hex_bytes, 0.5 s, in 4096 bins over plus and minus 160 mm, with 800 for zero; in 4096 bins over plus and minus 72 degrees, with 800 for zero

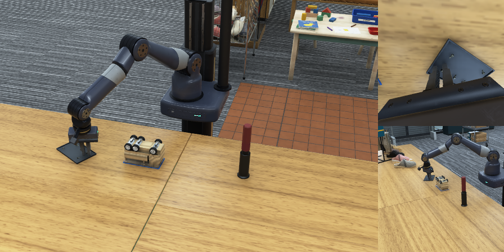R -409 1102 1577, -2 99 16, -100 0 -9, 10. Base. Camera 1120, 0 53 85, 100 -1 0

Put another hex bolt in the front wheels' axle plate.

80280481380C8077FAFFB800800800
